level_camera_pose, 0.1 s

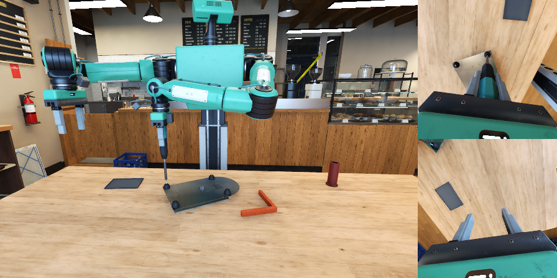R -445 120 643, 0 100 0, -24 0 -97, 60. L -183 203 769, 1 100 1, 8 -1 100, 28. Base. Camera 431, 0 24 97, 100 1 0
R389530411500600500476500403060 L454551442501600501508499600028 B500500500

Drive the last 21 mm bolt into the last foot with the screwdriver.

L454552442500600501508499600000
